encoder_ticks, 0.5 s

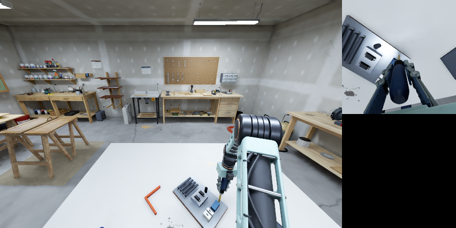R joints 20 43 -2 99 2 38 -23, 506 -188 153, 0 0 -100, 0 -100 0, 29. Torso joints 436. Base. Camera 12 135 851, 93 0 -37, 0 -100 0
2276,2543,2026,3173,2072,2480,1785,29,436,0,0,2048

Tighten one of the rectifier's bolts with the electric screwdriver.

2277,2547,2026,3175,2072,2470,1784,15,436,0,0,2048
